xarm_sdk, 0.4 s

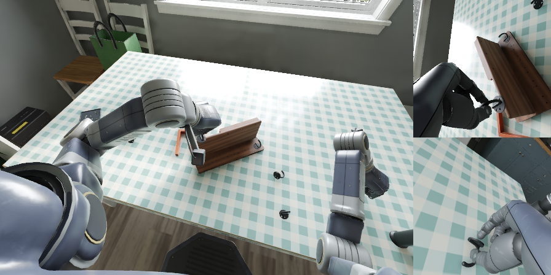R 459 -447 29, -4 -13 -99, -27 -95 14, 8, tips 15 30 125, 16 63 125, 6 44 74, -10 40 66, -21 40 59. L 409 119 220, 22 31 -92, -69 72 8, 0, tips 15 -40 124, 16 -54 126, 7 -43 71, -10 -41 63, -21 -39 57. Base. Head 15 53. Camera 105 19 622, 58 16 -80, 26 -97 0
right.set_servo_cartesian([458.6, -446.7, 29.5, 172.1, 0.0, -16.0])
right.set_gripper_position(71)
right.move_thumb(14.9, 30.5, 124.7)
right.move_index(15.6, 63.4, 125.5)
right.move_middle(6.4, 43.7, 74.2)
right.move_ring(-9.7, 40.4, 65.8)
right.move_little(-21.2, 39.5, 59.3)
left.set_servo_cartesian([409.4, 119.3, 219.6, 175.3, 22.2, -137.7])
left.set_gripper_position(0)
left.move_thumb(15.0, -40.4, 124.2)
left.move_index(16.2, -54.1, 125.7)
left.move_middle(6.6, -43.4, 71.5)
left.move_ring(-9.7, -40.6, 63.5)
left.move_little(-21.3, -39.4, 57.4)
base.move(0.0, 0.0, 0.0)
head.move(15.1, 53.1)

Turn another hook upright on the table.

right.set_servo_cartesian([458.6, -446.9, 29.5, 172.1, 0.0, -15.9])
right.move_thumb(15.1, 30.4, 124.6)
right.move_index(15.5, 63.7, 125.5)
right.move_middle(6.3, 43.6, 73.4)
right.move_little(-21.0, 39.5, 59.4)
left.set_servo_cartesian([391.9, 106.6, 206.4, 176.0, 21.9, -139.3])
left.move_thumb(15.5, -42.3, 123.8)
left.move_index(16.8, -52.9, 125.6)
left.move_middle(6.6, -43.4, 71.4)
left.move_ring(-9.7, -40.7, 63.3)
left.move_little(-21.1, -39.4, 57.3)
base.move(-0.1, -0.2, 0.0)
